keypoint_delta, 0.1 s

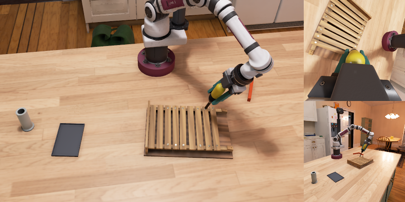R 218 838 792, -42 87 24, -26 -37 89, 34. Camera 995, 0 74 68, 100 0 0

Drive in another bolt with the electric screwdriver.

R500489505499498501503508484
